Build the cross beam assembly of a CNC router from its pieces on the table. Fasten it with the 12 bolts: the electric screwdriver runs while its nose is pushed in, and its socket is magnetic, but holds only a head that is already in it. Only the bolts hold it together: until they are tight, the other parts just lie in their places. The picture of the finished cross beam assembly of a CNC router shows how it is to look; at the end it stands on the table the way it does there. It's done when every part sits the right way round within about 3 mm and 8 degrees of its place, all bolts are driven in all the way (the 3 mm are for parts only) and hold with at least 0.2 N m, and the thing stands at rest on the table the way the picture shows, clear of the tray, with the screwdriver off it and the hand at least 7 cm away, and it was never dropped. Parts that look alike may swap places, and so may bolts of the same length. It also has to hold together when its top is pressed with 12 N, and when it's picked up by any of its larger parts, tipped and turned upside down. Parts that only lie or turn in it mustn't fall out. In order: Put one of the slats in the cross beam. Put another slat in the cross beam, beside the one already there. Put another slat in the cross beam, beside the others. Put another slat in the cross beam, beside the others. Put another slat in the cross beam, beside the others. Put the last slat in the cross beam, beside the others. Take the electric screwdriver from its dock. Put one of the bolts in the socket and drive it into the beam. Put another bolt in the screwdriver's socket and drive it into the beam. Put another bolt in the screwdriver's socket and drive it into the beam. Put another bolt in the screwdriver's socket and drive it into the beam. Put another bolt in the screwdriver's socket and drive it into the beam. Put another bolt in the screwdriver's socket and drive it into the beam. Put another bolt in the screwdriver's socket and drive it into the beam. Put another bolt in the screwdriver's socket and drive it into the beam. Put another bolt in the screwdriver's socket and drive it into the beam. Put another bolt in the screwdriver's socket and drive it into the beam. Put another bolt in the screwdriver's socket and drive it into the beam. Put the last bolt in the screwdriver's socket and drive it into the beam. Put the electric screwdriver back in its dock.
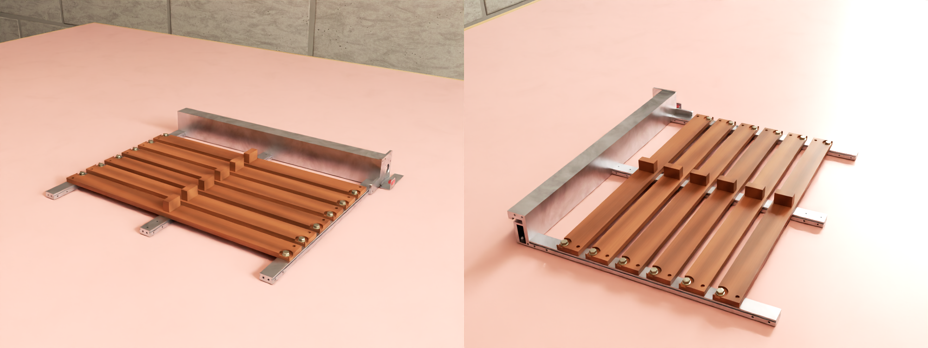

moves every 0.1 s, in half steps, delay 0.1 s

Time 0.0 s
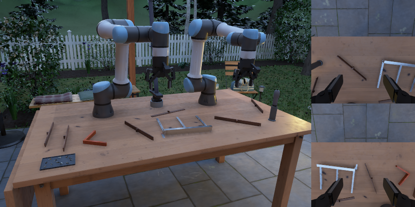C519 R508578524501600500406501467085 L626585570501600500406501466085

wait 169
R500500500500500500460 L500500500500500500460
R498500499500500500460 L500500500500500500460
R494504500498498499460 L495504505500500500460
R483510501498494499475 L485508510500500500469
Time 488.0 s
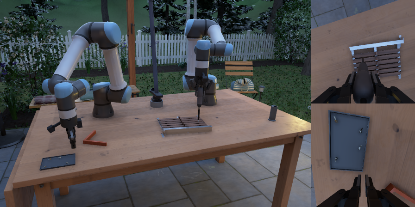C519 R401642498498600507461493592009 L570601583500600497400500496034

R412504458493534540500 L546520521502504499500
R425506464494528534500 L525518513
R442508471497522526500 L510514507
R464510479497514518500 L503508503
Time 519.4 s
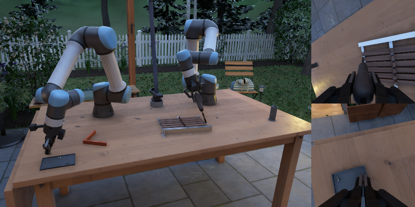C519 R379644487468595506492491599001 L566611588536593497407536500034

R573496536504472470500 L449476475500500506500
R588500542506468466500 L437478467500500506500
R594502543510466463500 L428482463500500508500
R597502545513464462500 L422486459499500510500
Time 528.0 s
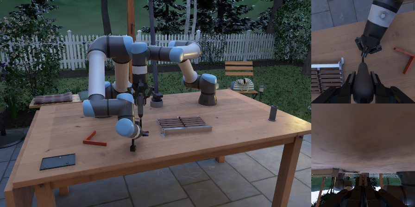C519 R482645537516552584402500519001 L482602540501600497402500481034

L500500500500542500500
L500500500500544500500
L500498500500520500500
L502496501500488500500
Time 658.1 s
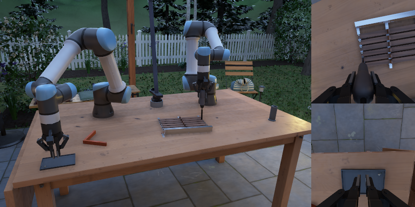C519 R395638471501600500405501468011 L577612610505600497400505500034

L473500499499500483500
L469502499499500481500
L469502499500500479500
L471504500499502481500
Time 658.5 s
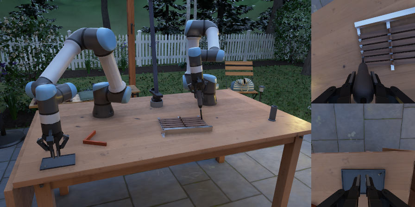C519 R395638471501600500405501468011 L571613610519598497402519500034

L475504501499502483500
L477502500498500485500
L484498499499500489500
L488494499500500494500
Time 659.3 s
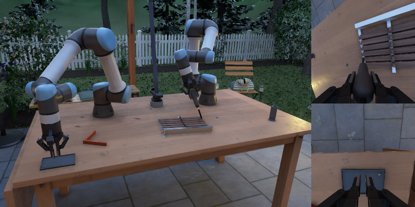C519 R395638471501600500405501468011 L564613610536593496407536500034

hold
hold
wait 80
R500500500500500500503
R500500500500500500503
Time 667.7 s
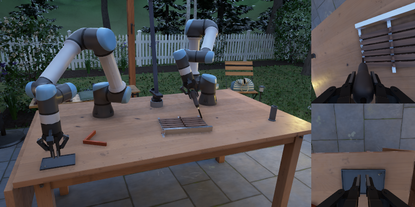C519 R395638471501600500405501468011 L564613609536593497407536500034

R498502499500498500495
R494504500500490500500
R487506501500480500500
R477508500500462500500
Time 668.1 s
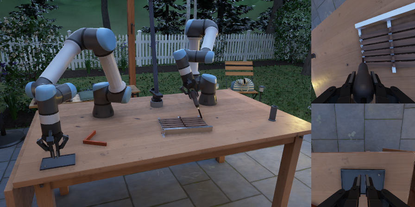C519 R394639471501600500406501465010 L563613609536593497407536500034

R468514501500444500500
R460520501500430500500
R458522501500424500500
R463522500500430500500
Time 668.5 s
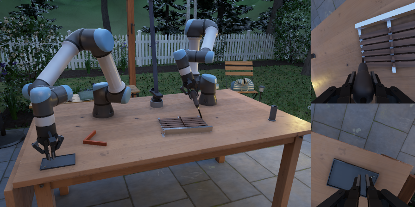C519 R388642471501600500426500432009 L564613609536593497407536500034

R468520501500444500500
R481516501500462500500
R489512501498478499500
R496508501
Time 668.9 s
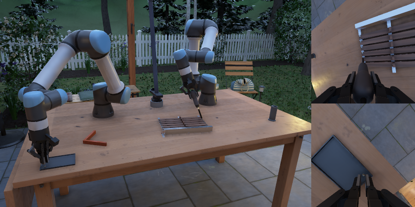C519 R381646471501600500462500408009 L564613609536593497407536500034

R498504499500498500500
R500502500
R500504500
R500508500
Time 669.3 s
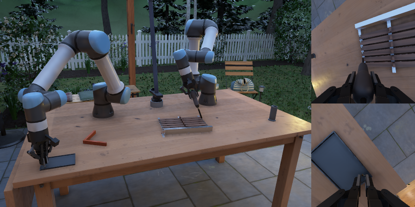C519 R381647471501600500465500406009 L563613609536593497407536500034

R502514501
R501514502
R499510502
hold
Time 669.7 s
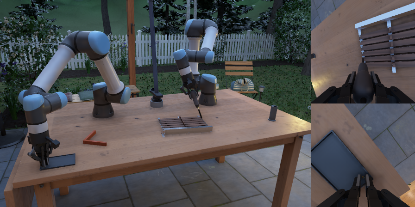C519 R381650471501600500465500406009 L563613609536593497407536500034

hold
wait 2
R501500504
R504500509
R505500512
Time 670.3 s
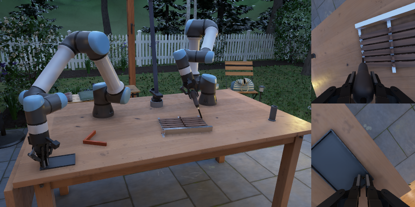C519 R381650472501600500465500406009 L563613609536593497407536500034

R506500514
R506500514
R505500512
R505500512
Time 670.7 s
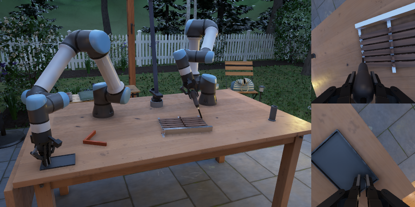C519 R382650475501600500465500406009 L564613609536593497407536500034

R505502512
R504502509
hold
hold
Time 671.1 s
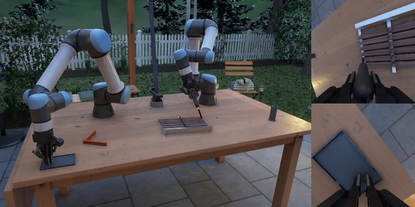C519 R383650477501600499465500406009 L564613609536593497407536500034

hold
R499500502
R499498502
R500490500500502500500
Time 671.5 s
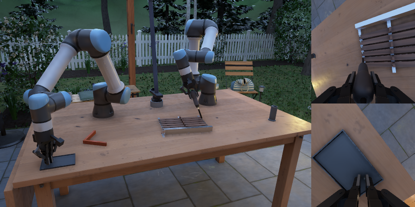C519 R383650477501600500465500406009 L563613609536593497407536500034

R502478499500506500500
R510470493500522500500
R522468488500544500500
R532470482500568500500
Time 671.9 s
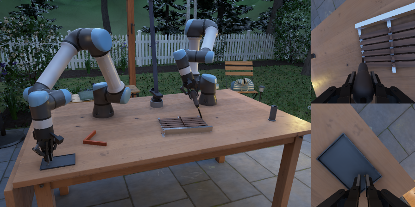C519 R384646477501600499458500409009 L564613609536593497407536500034

R540474478500586500500
R540478478500586500500
R534482483500574500500
R524488488500548500500
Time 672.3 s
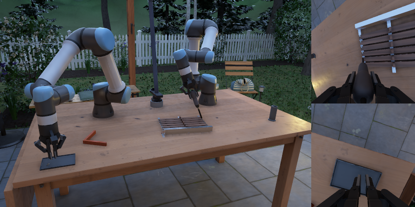C519 R392640472501600499415500447009 L563613609536593497407536500034

R512494493501522498500
R505498497501508498500
hold
hold
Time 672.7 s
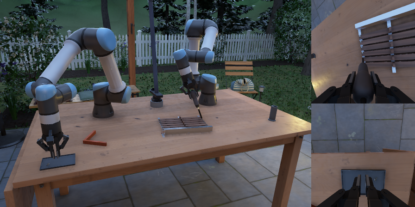C519 R395639471501600499405501468009 L564613609536593497407536500034

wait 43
R500500500500500500503
R500500500500502500503
R496502501498506499503
R491502504494514498496
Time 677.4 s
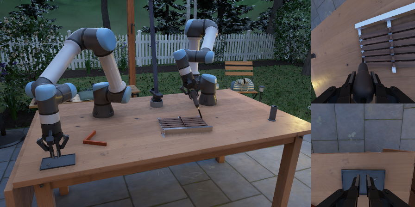C519 R395639471501600499405501468012 L564613609536593497407536500034

R482504505486526498500
R472506504478542496500
R463510506472554496500
R459512507469560499500
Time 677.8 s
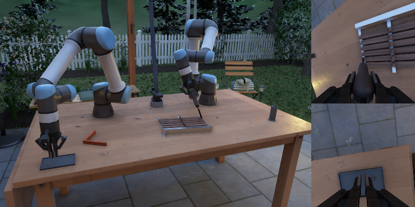C519 R391640471502599490401501487007 L564613609536593497407536500034

R460514509472556504500
R467516507476546505500 L500498500
R477516506484532504500
R486516504491518504500
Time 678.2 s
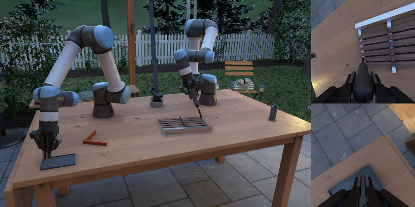C519 R383642473493595471404501528007 L564613609536593497407536500034

R494510500
hold
hold
hold
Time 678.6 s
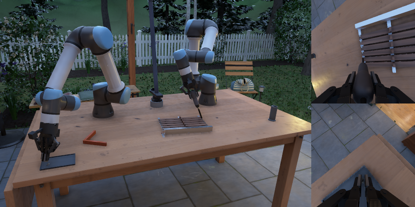C519 R381645473489594467406501535007 L564613609536593497407536500034

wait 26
R502502501
R502504501
R499510502
R499518502500502500500
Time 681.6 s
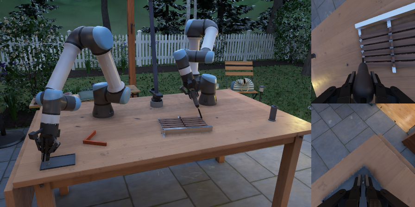C519 R381645474489594467406501535007 L564613609536593497407536500034

R499524502
R502522501
R500516500
R500510500
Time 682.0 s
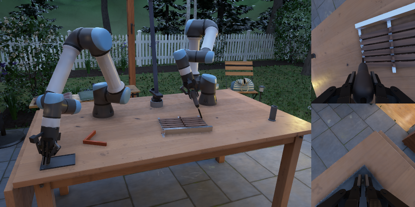C519 R381650474488594468407501536007 L564613609536593497407536500034

R500506500
hold
R502502501
R502504501
hold
R500504500501500498493
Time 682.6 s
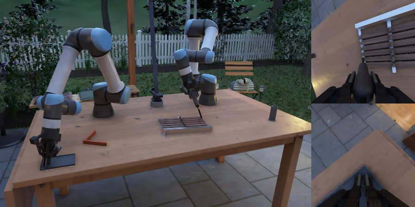C519 R381651474488594467407501536007 L564613609536593497407536500034

hold
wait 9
R502502501
R500500500
R500492500
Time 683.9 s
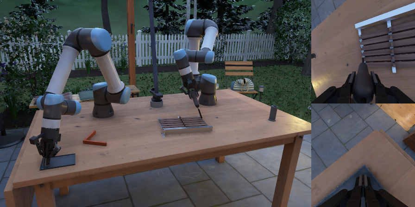C519 R381651474489594468407501536002 L564613609536593497407536500034

R500482500
R500476500
R500476500
R499482498
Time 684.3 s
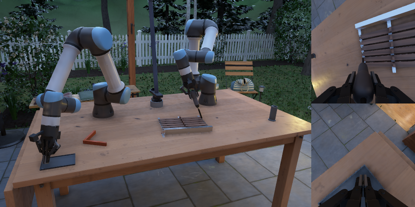C519 R381647474489594468407501536001 L564613609536593497407536500034

R500490500
hold
R500498500
hold
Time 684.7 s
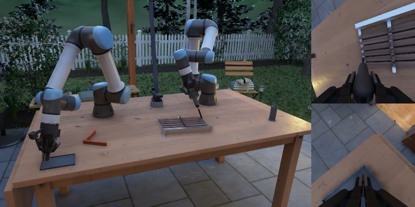C519 R381645474489594468407501536001 L564613609536593497407536500034

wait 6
R500498500 L501496498
R504496501502500501500 L499492498
R511492505504498499500 L497486497
R523490513509498498500 L488480492
R539490524514498496500 L478474483499500502500
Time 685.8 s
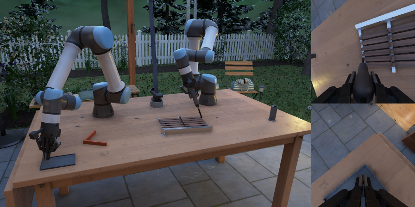C519 R382644474489594469406501535001 L563611609536593496407536500034

R557492533521498492500 L461474468501500504500
R571496541528496489500 L446478455500500508500
R580498548532496488500 L433482443500500508500
R585500553532496488500 L425484437499500510500
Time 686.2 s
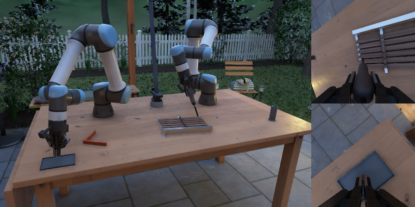C519 R394643481495598482406501533001 L555606603533594496406534500034

R588500554534494489500 L423486436501500511500
R589502553535494487500 L423488436501500511500
R588504554537496488500 L423488434499500512500
R588504554537496488500 L421488434499500512500
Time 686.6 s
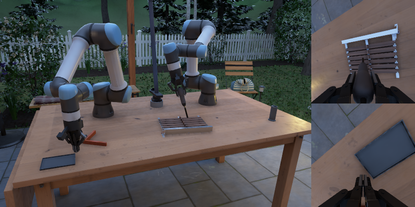C519 R412643492502600506405500530001 L539603589527596497404527500034

R588502554537496488500 L419486433499500512500
R588502554536496490500 L421486436499500510500
R588502556534496489500 L423486436499500512500
R590504557536496490500 L425486435499502512500
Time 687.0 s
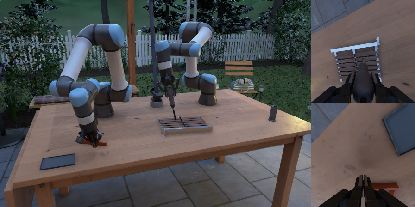C519 R431643504509595531404500527001 L522600575520598497402520499034

R590502555536496490500 L428486433499500510500
R592502556536496490500 L426488433499500510500
R590504555536496490500 L425490437499500512500
R590504555536496490500 L424490439499500512500
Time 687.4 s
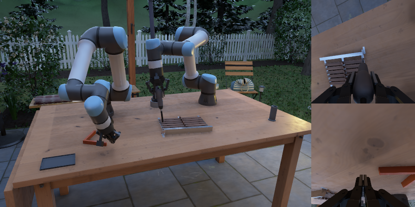C519 R451644516513583554403500524001 L505598561512599497401512500034

R590504557536496492500 L426492439499500510500
R588504556536496492500 L430496438499500510500
R579504552531496492500 L442500448499500510500
R568504546529498494500 L453504460498500508500
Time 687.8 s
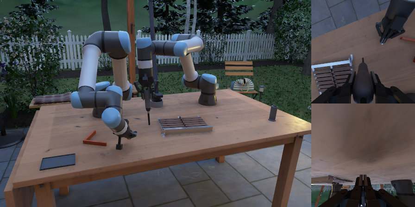C519 R470644528515566574402500520001 L489596548505600497400505499034

R549504533523500494500 L470504475
R533504522514500496500 L484506485499500502500
R518502511507500498500 L493504494
R507500504
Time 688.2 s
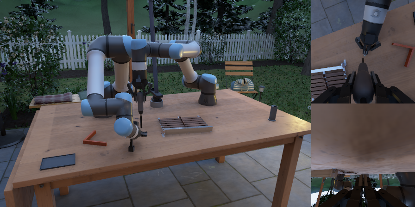C519 R481645536516553583402500519001 L482597541501600496400501499034

hold
R500500500
hold
hold
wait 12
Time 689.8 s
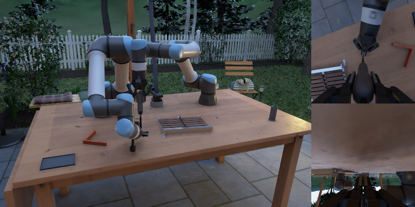C519 R482645537516552584402500519001 L482598541501600496400501499034

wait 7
L500498500499498502500
L501500498499494502500
L501504496500482500500
L501508496500468500500
L501508496500460500500
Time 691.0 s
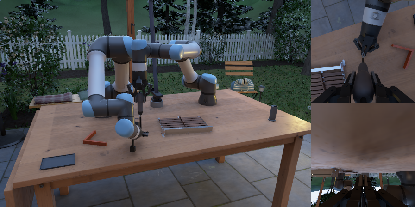C519 R482645537516552584402500519001 L482598541501600496400501493034

L501508496500460500500
R500498500 L501506498500470500500
L502504499500484500500
L500500500500494500500
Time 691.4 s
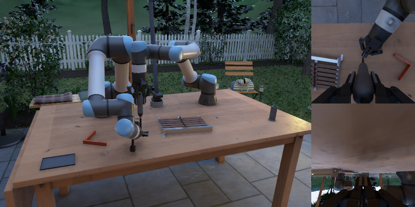C519 R482645537516552584402500519001 L482600540502600496406500466034

L500498500
hold
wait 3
L500500500
L501502498
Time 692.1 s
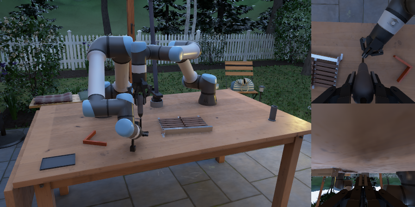C519 R482645537516552584402500519001 L482601540502600496407500464034

hold
L500500500
L499500502
L500502500
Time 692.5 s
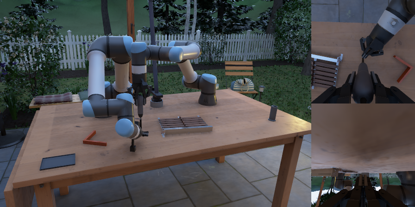C519 R482645537516552584402500519001 L482601540502600496407500464034

hold
hold
L501500498
L501502498
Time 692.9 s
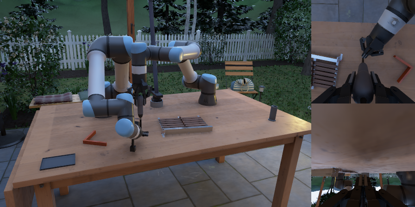C519 R482645537516552584402500519001 L482602540502600497407500464034

L500498500
R500498500
hold
hold
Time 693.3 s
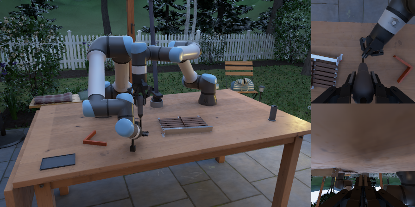C519 R482645537516552584402500519001 L482601540502600497407500464034

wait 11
L502500501
L501500502
L499500502
L496500501
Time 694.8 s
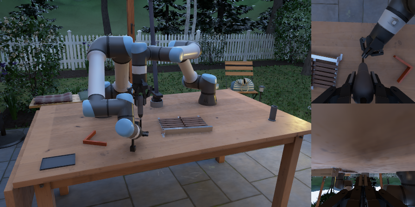C519 R482645537516552584402500519001 L482602540501600496407500464034

L497500497
L501500496
L505500497
L504500501
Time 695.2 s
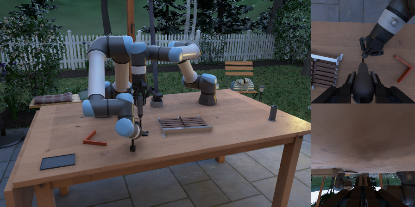C519 R482645537516552584402500519001 L482602540502600497407501464034

L503500503
L501500504
L498500501
L498500501501496498500
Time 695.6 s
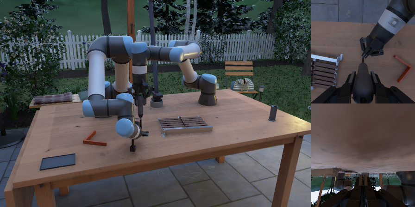C519 R482645537516552584402500519001 L483602540501600496407500464034

L498500499501478498500
L500500500500470500500
L500500500500498500500
L500500500500530500500
